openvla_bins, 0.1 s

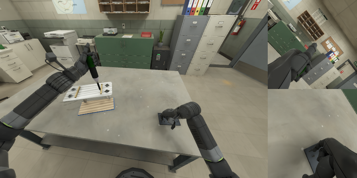R 224 231 603, 11 85 51, -50 -40 77, 47, tips 15 5 123, 15 89 124, 6 43 74, -10 40 66, -22 40 59. L -175 -175 474, 90 -35 26, 44 68 -59, 0, tips 65 -95 80, 22 -42 77, 5 -39 77, -11 -36 75, -29 -44 76. Base. Head 7 38. Camera 1376, -1 -76 -65

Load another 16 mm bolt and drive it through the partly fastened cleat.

128 128 128 128 128 128 124 128 128 128 128 128 128 128 128 128 128 128 128 128 128 128 128 129 128 128 128 128 1 128 128 128 128 128 128 128 128 128 128 128 128 128 128 128 128 128 128 128 128
